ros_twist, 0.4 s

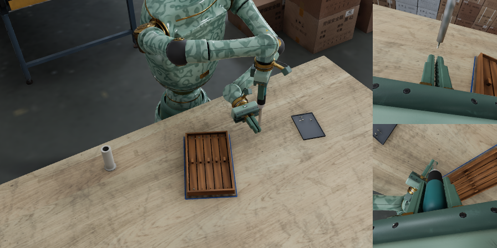R 575 -118 284, 1 0 -100, 45 -89 0, 31. L 563 -115 86, 93 -33 -18, -34 -94 1, 4. Base. Camera 1344 -1165 1374, -54 47 -69, 69 72 -5

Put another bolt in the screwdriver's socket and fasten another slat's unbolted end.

right_twist: {linear: {x: 0.001, y: -0.023, z: -0.003}, angular: {x: 0.00, y: 0.00, z: 0.00}}
right_gripper: {position: 0.000}
left_twist: {linear: {x: -0.010, y: 0.011, z: -0.002}, angular: {x: 0.03, y: 0.03, z: 0.00}}
left_gripper: {position: 0.007}
cmd_vel: {linear: {x: 0.000, y: 0.000}, angular: {z: 0.000}}
